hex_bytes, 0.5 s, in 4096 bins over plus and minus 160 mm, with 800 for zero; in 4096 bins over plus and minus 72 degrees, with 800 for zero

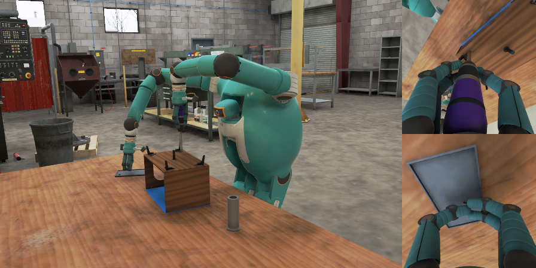R -380 538 1751, -11 99 -9, -7 -10 -99, 0, tips 0 -5 128, 12 5 129, -12 5 129. L -101 276 1554, -3 100 3, -32 2 -95, 20, tips 0 19 144, 12 -19 146, -12 -17 146. Base. Camera 1319, -1 20 98, 100 3 0

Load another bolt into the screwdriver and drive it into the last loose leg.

82085955079B8236D3FF680080080080080080080080080080A7FD8067FE7FF7F9F4C800800800800800800800800800800800800
